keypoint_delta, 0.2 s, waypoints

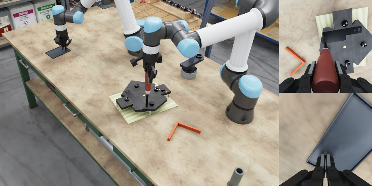R -481 1034 1698, 1 100 3, -99 0 17, 2. L 79 812 1093, 0 100 0, -34 0 94, 36. Camera 1063, 3 64 77, 100 -4 0

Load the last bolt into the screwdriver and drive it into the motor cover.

R500500500496500501504500499 L500503500512501466488501534
